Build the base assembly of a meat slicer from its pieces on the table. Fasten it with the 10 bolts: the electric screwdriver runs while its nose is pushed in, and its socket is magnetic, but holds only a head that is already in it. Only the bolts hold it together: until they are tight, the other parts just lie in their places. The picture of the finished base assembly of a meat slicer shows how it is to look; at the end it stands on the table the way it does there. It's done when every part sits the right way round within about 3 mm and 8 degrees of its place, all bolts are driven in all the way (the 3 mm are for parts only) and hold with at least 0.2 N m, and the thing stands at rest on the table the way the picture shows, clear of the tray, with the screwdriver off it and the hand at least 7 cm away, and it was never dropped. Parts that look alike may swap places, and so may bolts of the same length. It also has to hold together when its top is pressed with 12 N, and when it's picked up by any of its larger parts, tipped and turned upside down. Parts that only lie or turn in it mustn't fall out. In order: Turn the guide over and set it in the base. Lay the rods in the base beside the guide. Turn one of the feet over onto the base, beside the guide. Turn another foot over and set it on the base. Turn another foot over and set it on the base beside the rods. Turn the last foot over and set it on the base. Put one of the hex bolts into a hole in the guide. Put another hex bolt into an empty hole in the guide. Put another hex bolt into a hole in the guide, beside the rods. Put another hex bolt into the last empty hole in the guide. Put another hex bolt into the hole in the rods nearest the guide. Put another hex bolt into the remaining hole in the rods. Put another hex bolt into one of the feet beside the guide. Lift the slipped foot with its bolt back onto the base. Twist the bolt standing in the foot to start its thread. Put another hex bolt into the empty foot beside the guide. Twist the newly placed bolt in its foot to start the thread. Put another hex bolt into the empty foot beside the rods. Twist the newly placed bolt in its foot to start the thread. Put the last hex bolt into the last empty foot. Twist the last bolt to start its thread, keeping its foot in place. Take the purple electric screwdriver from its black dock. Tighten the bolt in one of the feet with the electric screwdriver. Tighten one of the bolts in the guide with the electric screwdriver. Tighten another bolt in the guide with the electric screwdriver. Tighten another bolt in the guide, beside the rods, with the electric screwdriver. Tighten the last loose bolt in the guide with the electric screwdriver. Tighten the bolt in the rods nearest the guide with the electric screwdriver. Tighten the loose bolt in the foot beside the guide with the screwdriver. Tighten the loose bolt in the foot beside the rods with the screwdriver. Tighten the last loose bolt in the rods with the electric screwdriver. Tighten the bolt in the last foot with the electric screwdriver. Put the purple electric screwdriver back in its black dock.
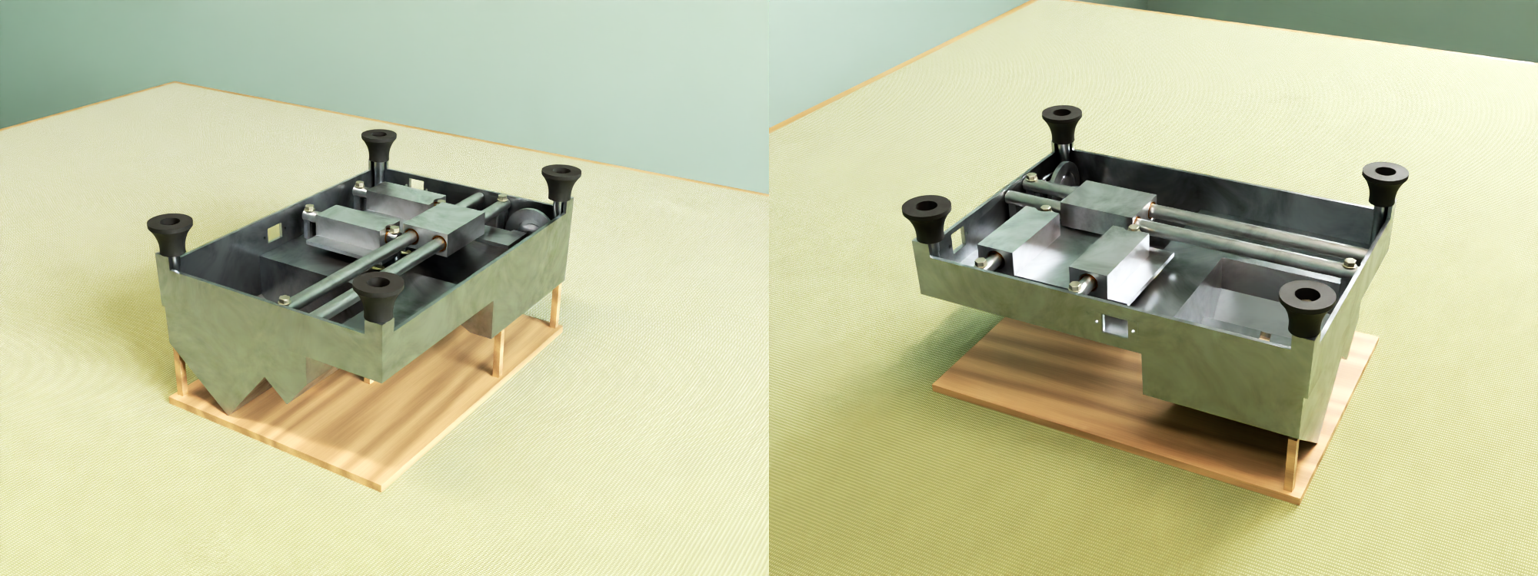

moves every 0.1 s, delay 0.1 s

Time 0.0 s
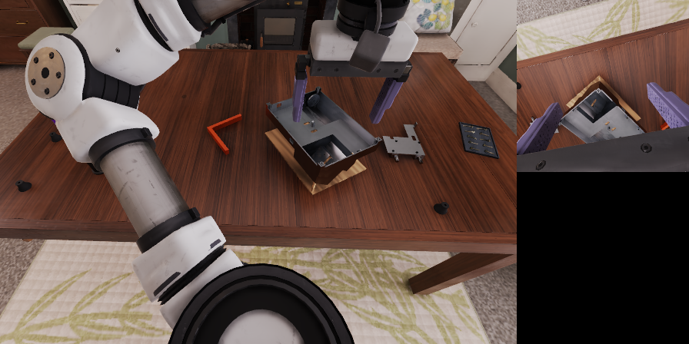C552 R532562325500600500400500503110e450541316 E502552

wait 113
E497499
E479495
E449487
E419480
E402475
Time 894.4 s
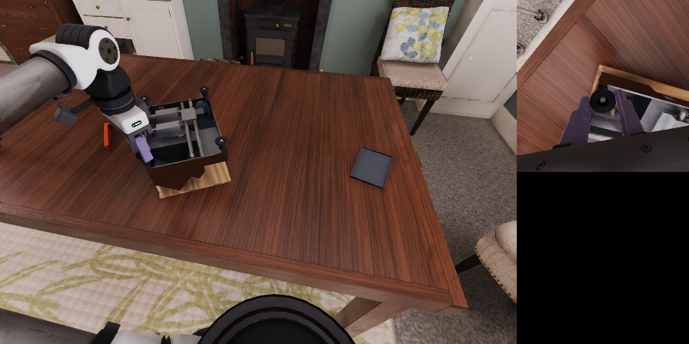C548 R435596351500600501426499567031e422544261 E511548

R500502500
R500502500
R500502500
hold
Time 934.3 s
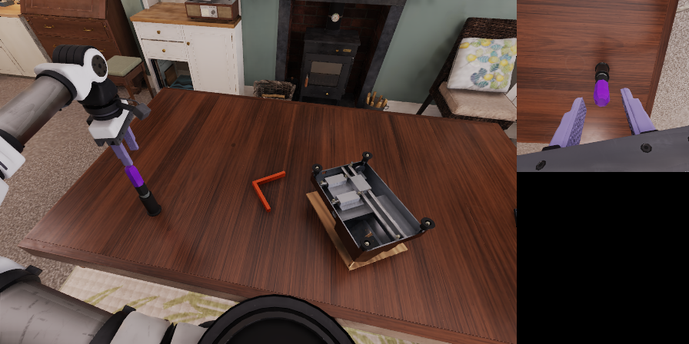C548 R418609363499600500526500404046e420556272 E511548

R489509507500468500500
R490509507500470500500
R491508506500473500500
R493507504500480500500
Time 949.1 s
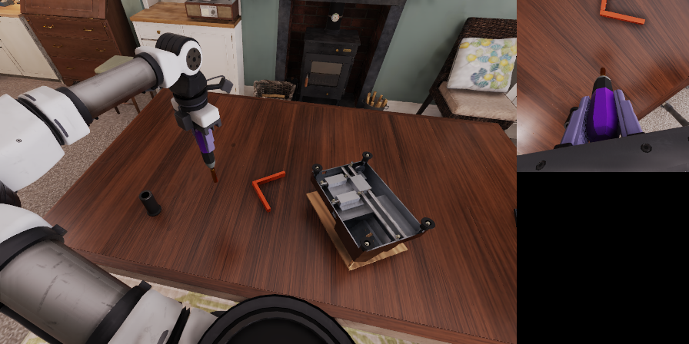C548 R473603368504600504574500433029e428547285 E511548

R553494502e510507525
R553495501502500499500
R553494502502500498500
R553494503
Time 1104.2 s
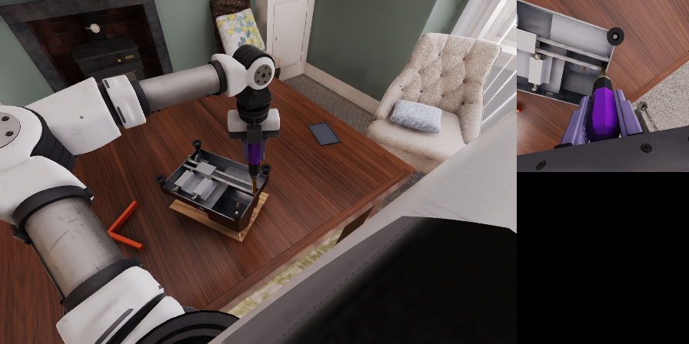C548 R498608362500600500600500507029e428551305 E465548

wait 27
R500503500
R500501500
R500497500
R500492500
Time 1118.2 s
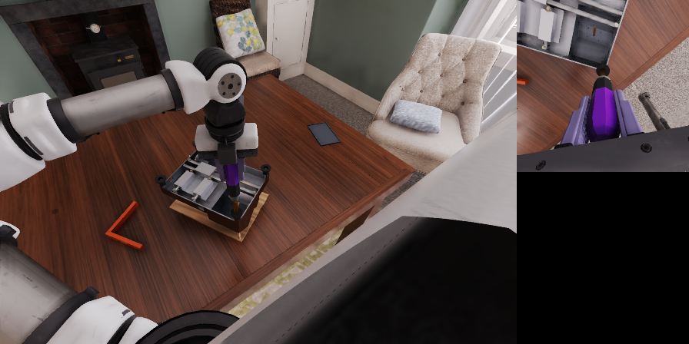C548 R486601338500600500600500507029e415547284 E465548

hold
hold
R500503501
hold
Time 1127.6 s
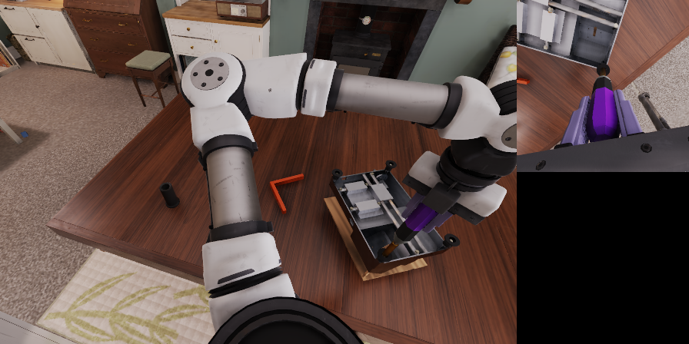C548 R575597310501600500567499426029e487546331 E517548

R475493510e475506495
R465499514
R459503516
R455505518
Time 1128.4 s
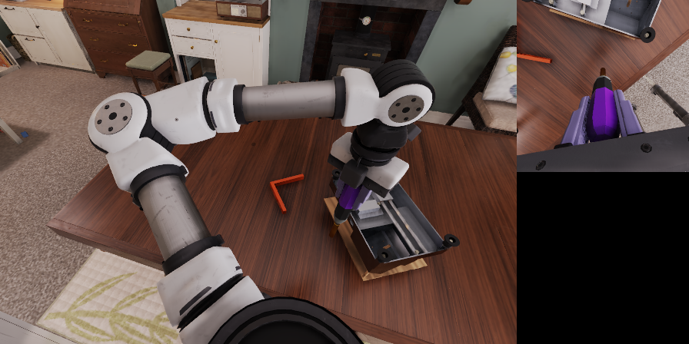C548 R541599324501600500567499426029e452556317 E517548

R455503520
R454503520e467502466
R453504520e470495463
R452504520
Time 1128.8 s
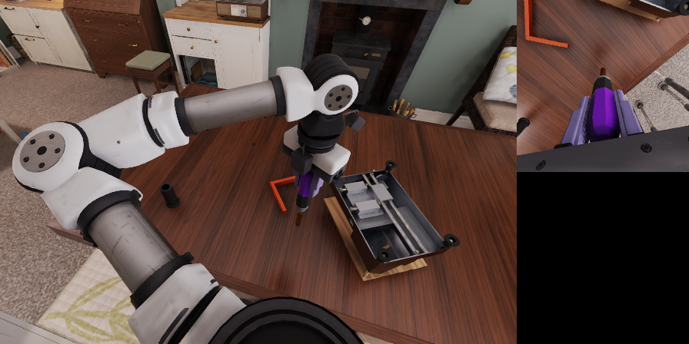C548 R521601333501600500567499426029e437557302 E517548

R452503520
R453504520
R454504521e485496471
R455503520e489490472
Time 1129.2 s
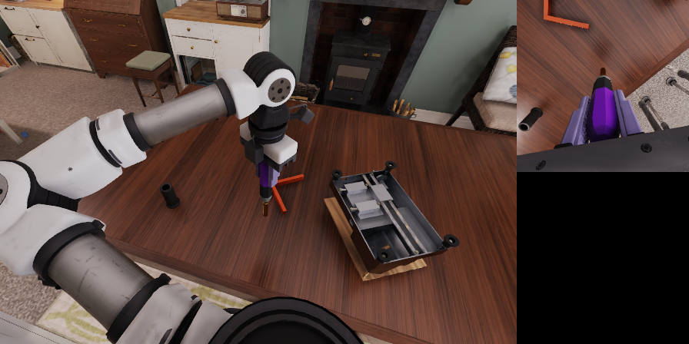C548 R501603341501600499567499426029e428559289 E517548

R454502520
R454504520
R454505521
R453504521
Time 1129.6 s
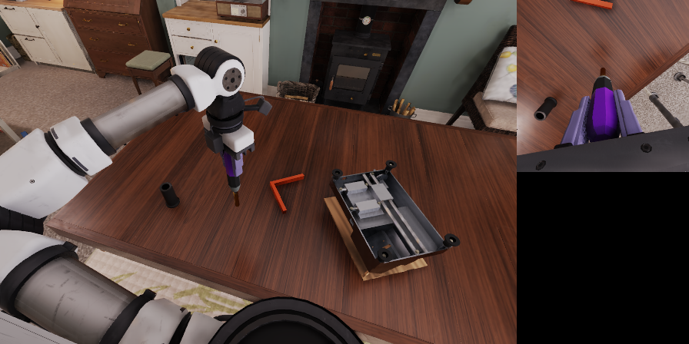C548 R481604350501600500567499426029e424560280 E517548

R453502520
R453503519
R454503520
R454503520
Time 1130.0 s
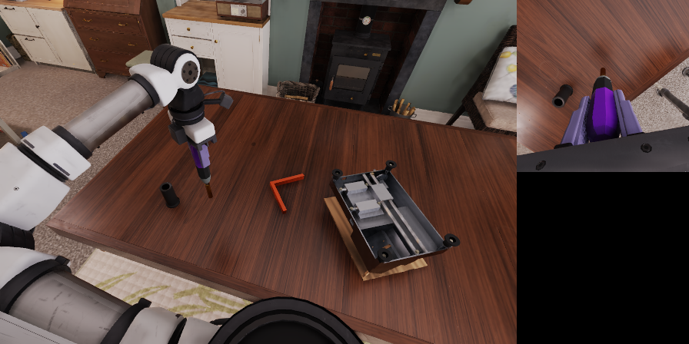C548 R461606358501600500567499426029e422563277 E517548

R455503520
R454504519
R453504518
R455503517
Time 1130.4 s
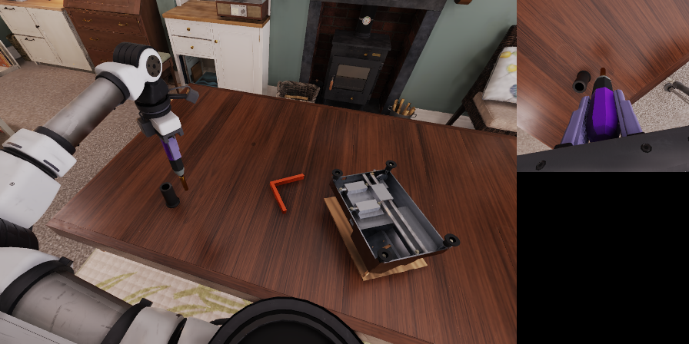C548 R438608367501600500567499426029e422565278 E517548

R460502517
R471502514
R483501509
R493499504
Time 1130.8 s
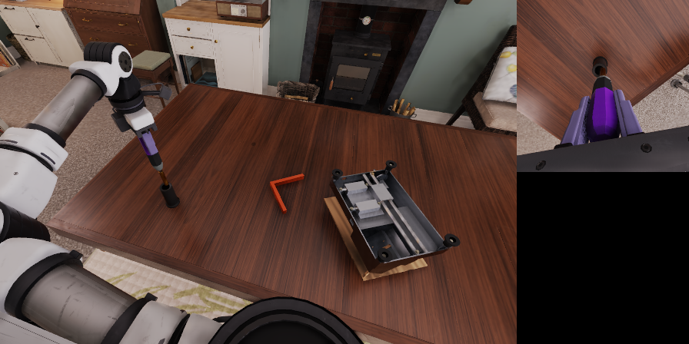C548 R427610372501600500567499426029e423565282 E517548

hold
hold
R501499501500500501500
hold
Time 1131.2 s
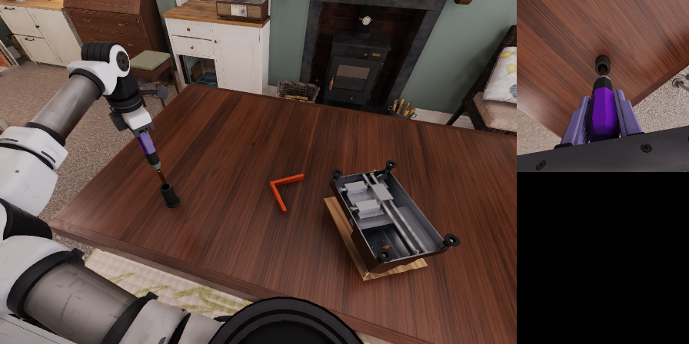C548 R427609372500600500567500426029e423565282 E517548

R500499500
hold
hold
hold
hold
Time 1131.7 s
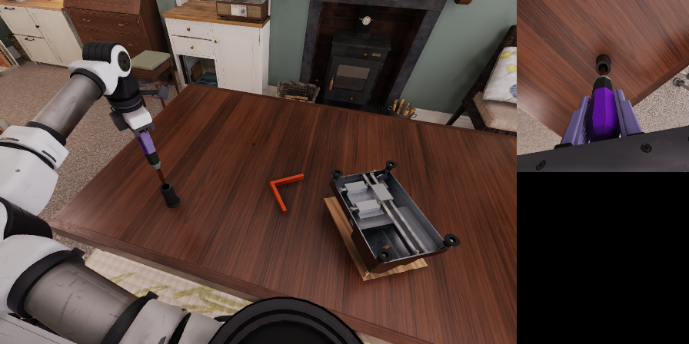C548 R427609372500600500567500426029e423565282 E517548

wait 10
R500501500
R500504500
R500507500
R500510499
R499513499
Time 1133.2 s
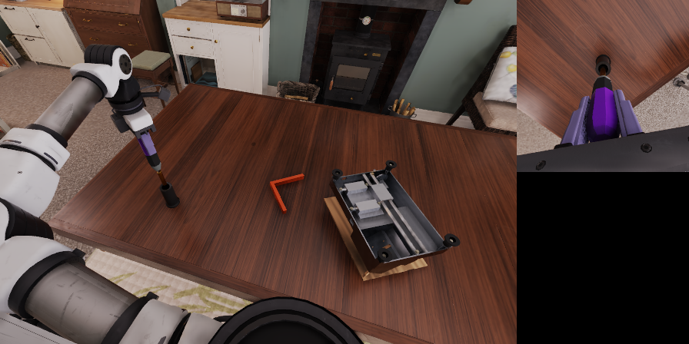C548 R427612372500600500567500426029e423567282 E517548

R499516499
R500519500
R500521500
R500521500
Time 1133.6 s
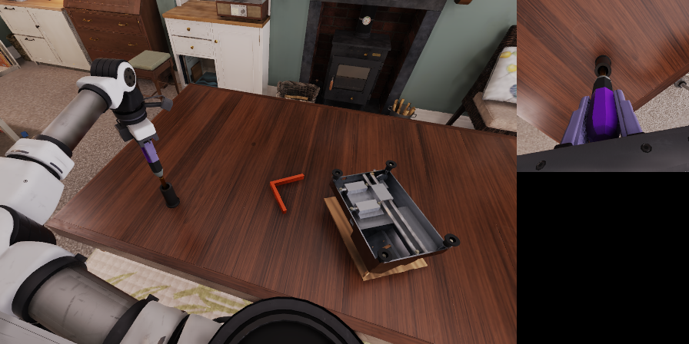C548 R426621372500600500567500426029e423571281 E517548

R500521500
R500519500
R500516500
R500511500
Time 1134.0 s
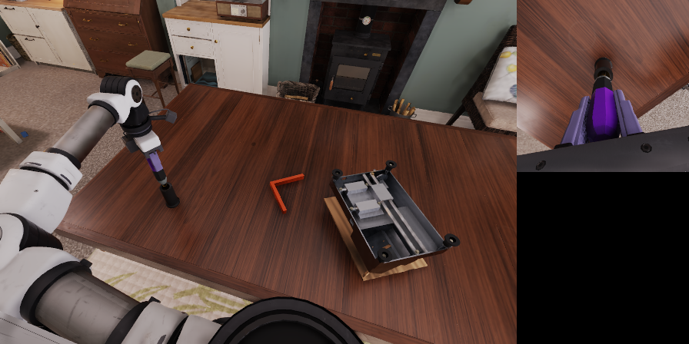C548 R426629372500600500567500426029e422575281 E517548

R501506500
hold
R500500500
hold
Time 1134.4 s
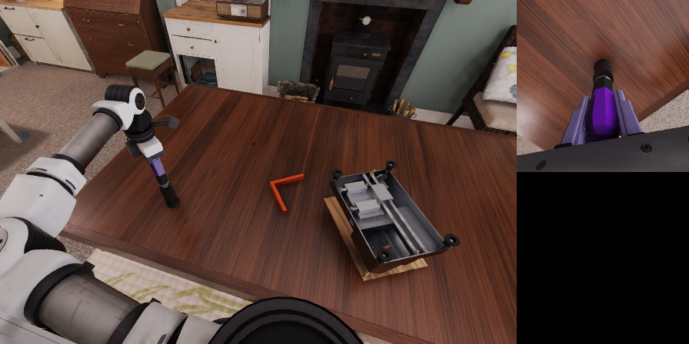C548 R427632372500600500567500426029e422576281 E517548

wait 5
R500500500
R501501500
R501503500
R500504499
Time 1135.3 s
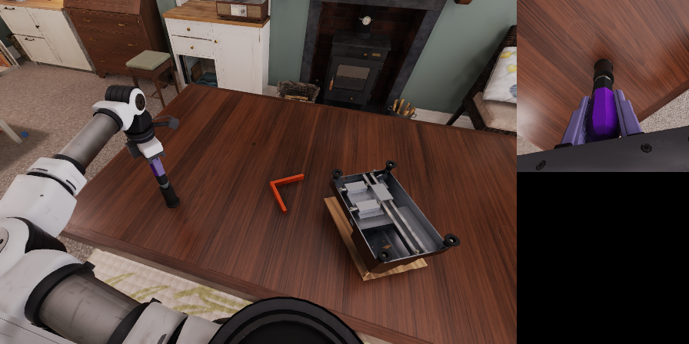C548 R427632372500600500567500426029e422576281 E517548

R500505499
R500504500
R500503500
R500501500
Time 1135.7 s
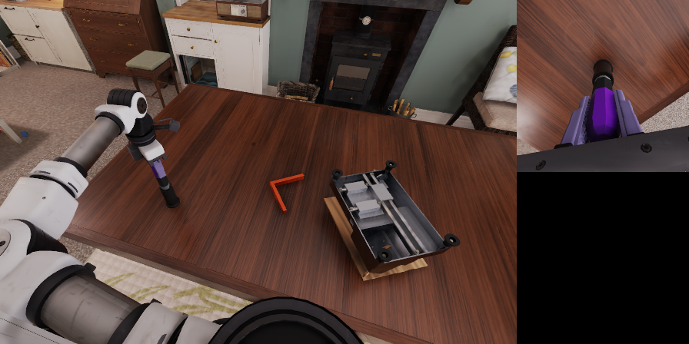C548 R427634372500600500567500426029e422577281 E517548

R500499500
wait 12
R500500500500500500517
hold
hold
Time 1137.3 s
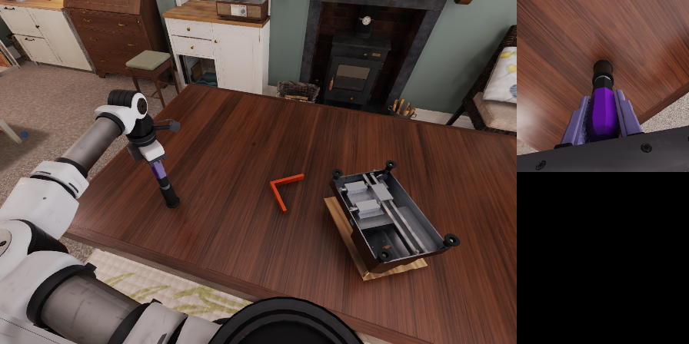C548 R427635372500600500567500426038e422577281 E517548

hold
R500499500
R500496500
R500490500
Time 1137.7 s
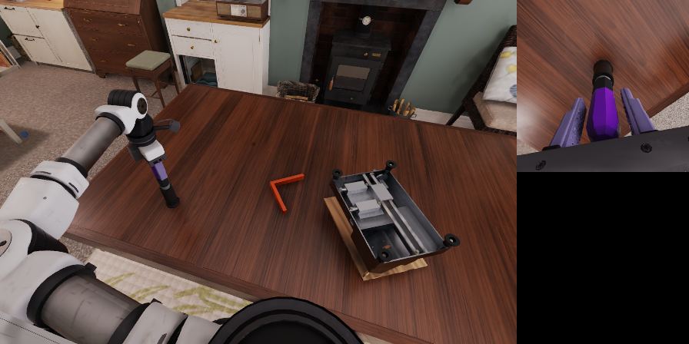C548 R427634372500600500567500426046e422577281 E517548

R500482500
R499474500
R499468500
R500466501
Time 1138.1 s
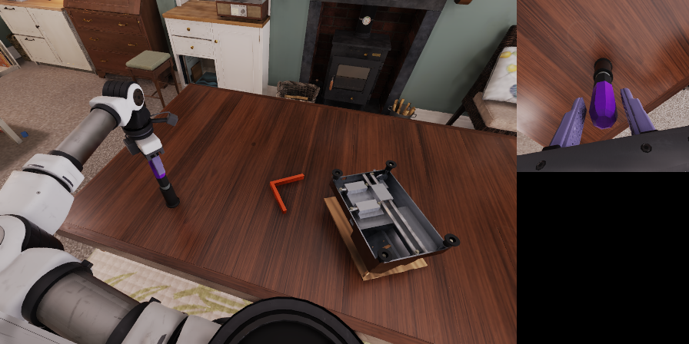C548 R426625372500600500567500426046e422572281 E517548

R501467501
R501472500
R500481499
R499489500
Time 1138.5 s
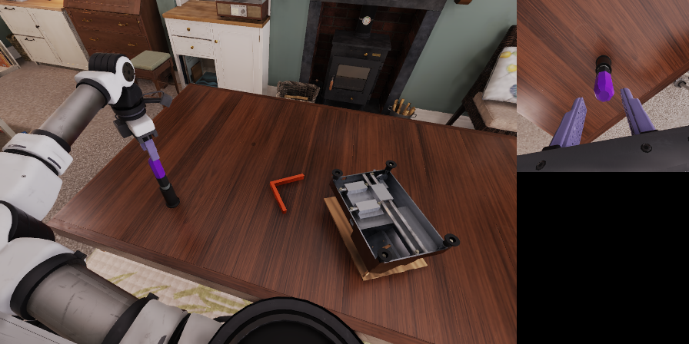C548 R427613372500600500567500426046e423566282 E517548

hold
hold
hold
hold
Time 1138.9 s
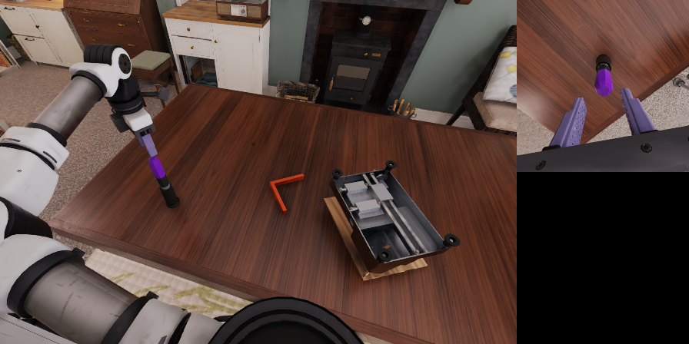C548 R427611372500600500567500426046e423565282 E517548

hold
hold
hold
hold
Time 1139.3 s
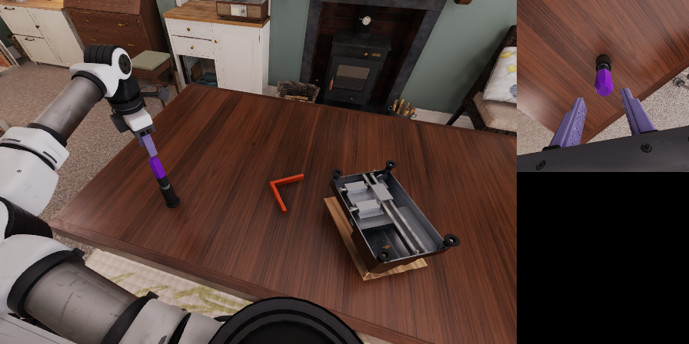C548 R426611372500600500567500426046e423565282 E517548

hold
hold
hold
hold
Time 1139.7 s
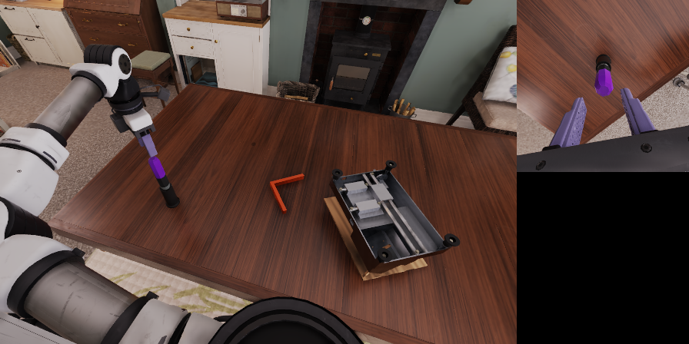C548 R426611372500600500567500426046e423565282 E517548

done
